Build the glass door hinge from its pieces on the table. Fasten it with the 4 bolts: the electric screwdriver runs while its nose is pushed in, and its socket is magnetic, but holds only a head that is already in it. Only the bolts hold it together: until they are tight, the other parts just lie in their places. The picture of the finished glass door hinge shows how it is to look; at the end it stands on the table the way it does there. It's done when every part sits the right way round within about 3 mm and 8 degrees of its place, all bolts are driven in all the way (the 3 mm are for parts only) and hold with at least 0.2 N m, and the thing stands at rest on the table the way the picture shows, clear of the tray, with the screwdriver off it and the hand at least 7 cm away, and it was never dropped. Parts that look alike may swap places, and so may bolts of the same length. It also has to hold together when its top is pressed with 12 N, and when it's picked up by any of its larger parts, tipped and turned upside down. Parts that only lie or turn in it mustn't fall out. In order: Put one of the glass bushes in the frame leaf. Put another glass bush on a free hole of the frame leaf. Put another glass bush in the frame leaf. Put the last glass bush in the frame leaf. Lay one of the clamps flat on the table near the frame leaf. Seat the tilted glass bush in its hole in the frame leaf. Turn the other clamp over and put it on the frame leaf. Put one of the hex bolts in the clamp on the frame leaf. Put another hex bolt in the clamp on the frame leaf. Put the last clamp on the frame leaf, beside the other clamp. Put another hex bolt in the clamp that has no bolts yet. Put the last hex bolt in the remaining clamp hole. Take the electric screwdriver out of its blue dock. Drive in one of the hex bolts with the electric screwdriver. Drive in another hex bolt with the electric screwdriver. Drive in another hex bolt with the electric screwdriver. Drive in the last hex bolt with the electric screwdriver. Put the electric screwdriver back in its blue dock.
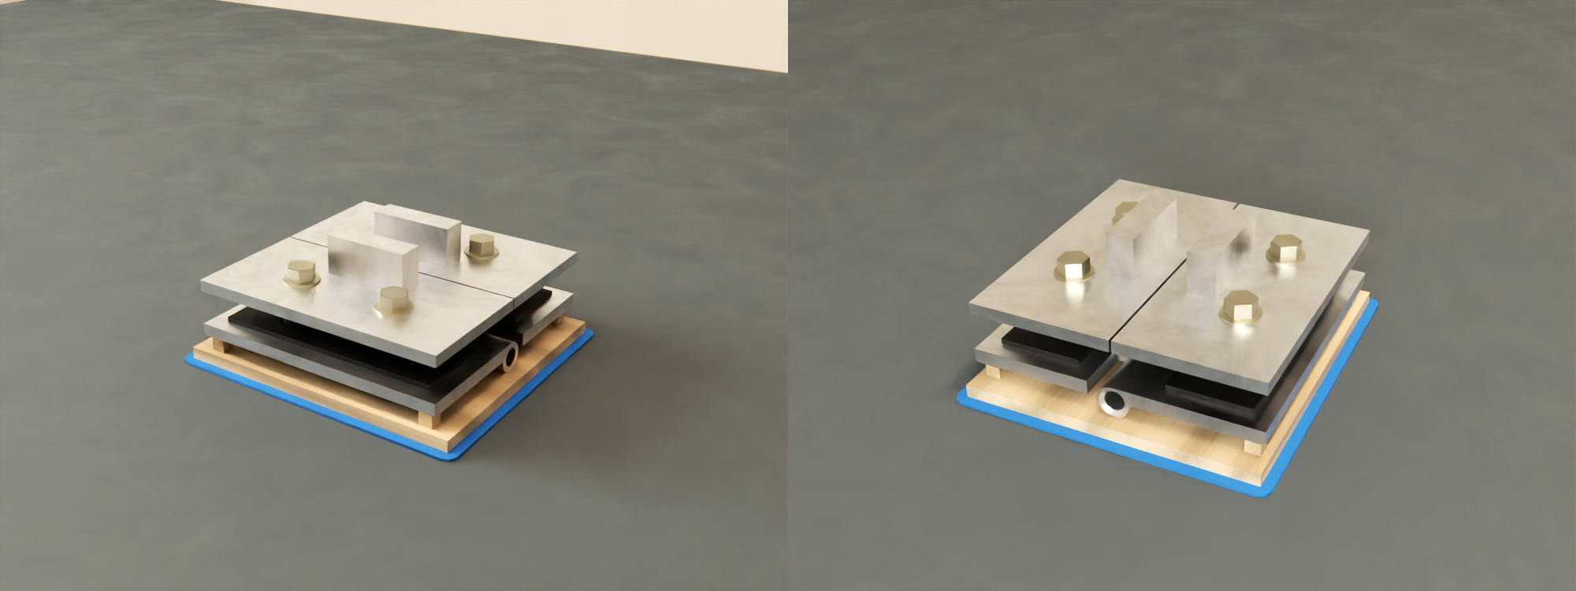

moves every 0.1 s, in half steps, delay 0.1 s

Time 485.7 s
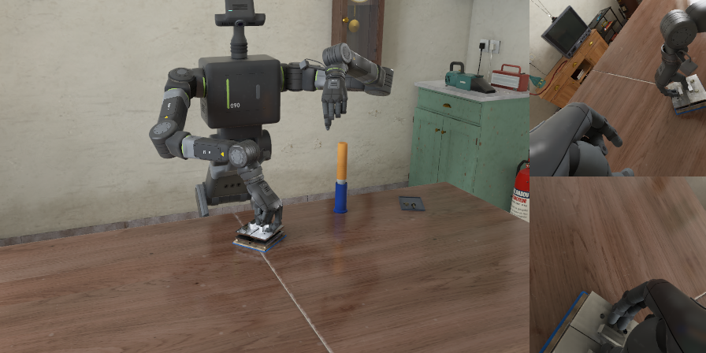C519 R499655585480597515582525448024t515526625i524564625m506565625r490540563l479539557e423601633 L549590629500600500517500598017t515476624i515431626m506456575r490460566l479461559e604569707

R500498500509500518500t499496500i500506501m500502500r500500502
R500498500506500513500
R500498498505500507500t499498500i500505501
Rt500499500i501505501
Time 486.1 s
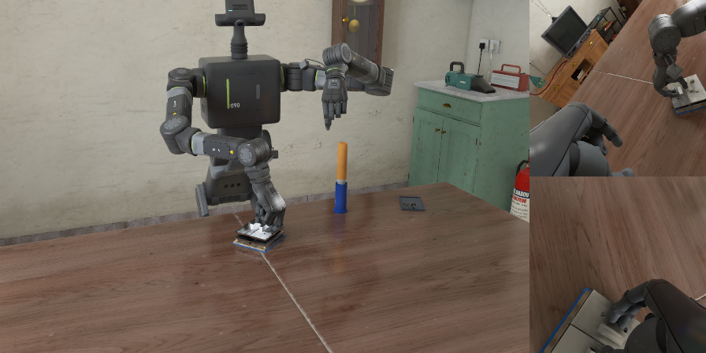C519 R499655585469593521578538450029t515522625i523566625m506567625r490540566l478539560e433597632 L549590629500600500517500598017t515476624i515431626m506456574r490460566l479461559e604569707

R500496498t500503500
R500494498t500504500
R502494498
R500494498t500502500
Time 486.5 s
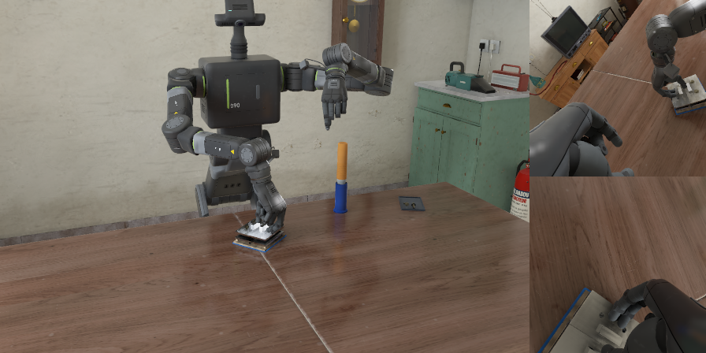C519 R499654585469593522578538451028t515525625i524569626m506567625r490540566l478539560e434597632 L549589629500600500517500598017t515476624i515431626m506456574r490460566l479461559e604569707

R500492500i500501500
R498488502i500499500
R497484504498500500500m500501500
R495482503495500493500t500498500m500502500
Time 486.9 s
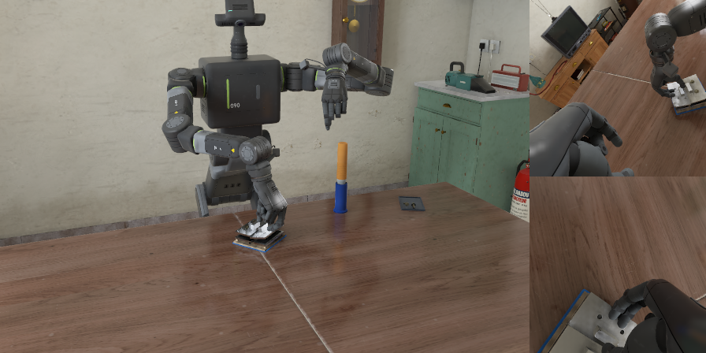C519 R500653585469593521578538451027t515526625i524570626m506567625r490540566l478539560e434596632 L549590629500600500517500598017t515476624i515431626m506456574r490460566l479461559e604569707

R495478503490500484500
R493478503487500478500
R495476503484500473500
R495480503486500476500e445510506
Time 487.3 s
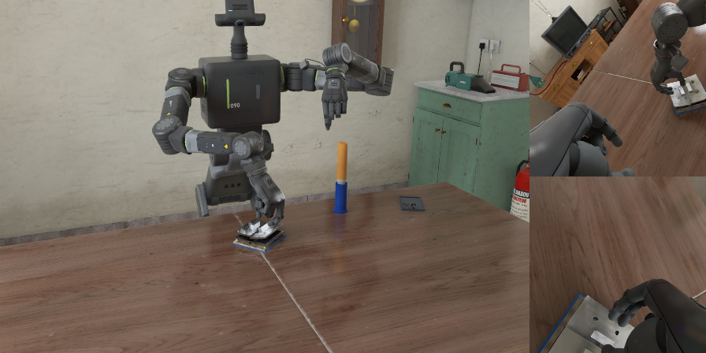C519 R500649585480597514582525448029t515525625i524569626m506569625r490540566l478539560e426597632 L549589629500600500517500598017t515476624i515431626m506456574r490460566l479461559e604569707

R495484503489500482500
R495488503494500489500
hold
hold
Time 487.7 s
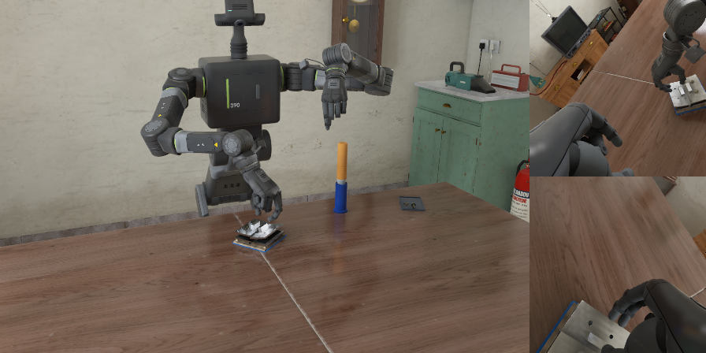C519 R500646585491599507584511447029t515524625i524569626m506569625r490540566l478539560e417599633 L549589629500600500517500598017t515476624i515431626m506456574r490460566l479461559e604569707

hold
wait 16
Rt500501500
R498498502502500502500t500498500i500502500m500502500
R497502504505500509500
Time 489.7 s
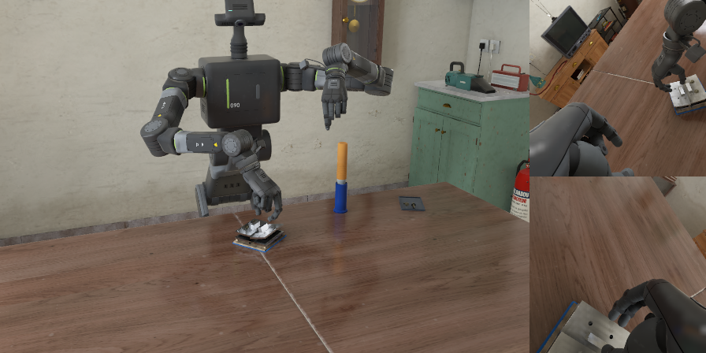C519 R499646585490599508584512447030t515525625i524569626m506569625r490540566l478539560e417599633 L549589629500600500517500598017t515476624i515431626m506456574r490460566l479461559e604569707

R497504504510500516500m500502500
R495506505514500524500
R493508503516500527500
R495510505516500525500
